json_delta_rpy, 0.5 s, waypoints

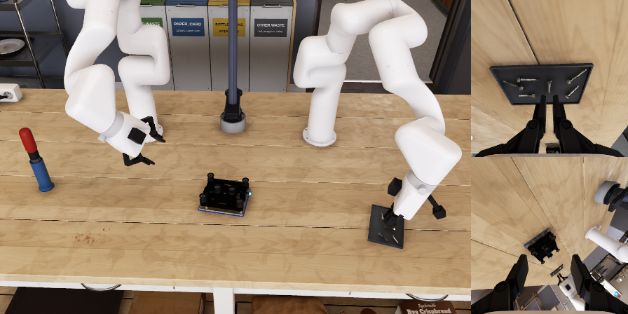R 400 -215 190, -33 53 -78, -74 37 56, 65. L 516 477 56, -8 -25 -97, 95 -31 0, 10. Camera 1351 71 936, -78 -4 -63, -4 100 -1

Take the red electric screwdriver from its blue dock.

{"right": {"position": {"x": -7.0, "y": -95.2, "z": 27.2}, "rotation": {"roll": -17.9, "pitch": 11.9, "yaw": -39.2}}, "left": {"position": {"x": -1.0, "y": 0.5, "z": -7.0}, "rotation": {"roll": -0.2, "pitch": 0.0, "yaw": 0.1}}}
